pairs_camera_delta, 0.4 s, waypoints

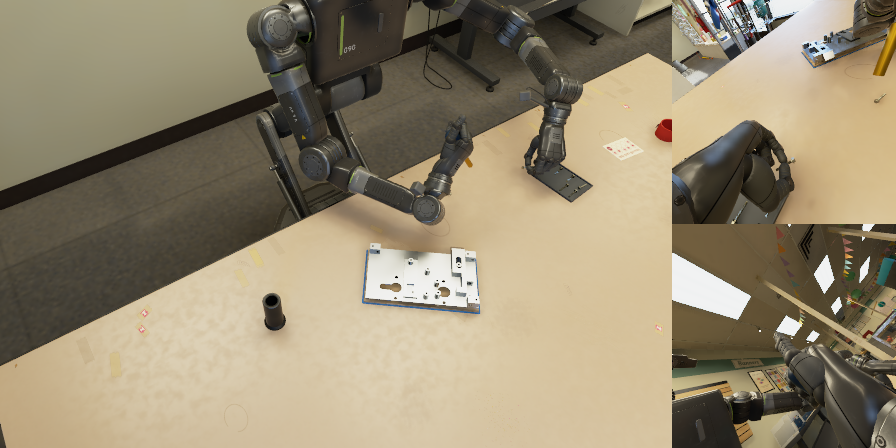R 259 -250 1262, -21 -93 29, 84 -32 -43, 0, tips 67 94 79, 21 46 83, 5 40 80, -12 36 75, -29 46 77. L 519 -147 1446, -26 58 77, -5 -81 59, 0, tips 18 -37 106, 19 -52 107, 7 -44 69, -10 -41 61, -21 -40 56. Base. Camera 1057, 0 -64 -77

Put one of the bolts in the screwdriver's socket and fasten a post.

R: position x=+0 y=-1 z=+0 rotation rx=-0.2 ry=+0.1 rz=-0.1 thumb thumb_x=-3 thumb_y=+1 thumb_z=+1 index index_x=+0 index_y=+0 index_z=-4 middle middle_x=+1 middle_y=+1 middle_z=-5 ring ring_x=+0 ring_y=+1 ring_z=-4 little little_x=+0 little_y=+0 little_z=-2 | L: position x=-76 y=+2 z=-19 rotation rx=+4.5 ry=-20.2 rz=+16.1 thumb thumb_x=+0 thumb_y=-1 thumb_z=-1 index index_x=+0 index_y=+1 index_z=+0 middle middle_x=+0 middle_y=+0 middle_z=-1 ring ring_x=+0 ring_y=+0 ring_z=+0 little little_x=+0 little_y=+1 little_z=+0 | base forward=+0 left=+0 turn_left=+0.0
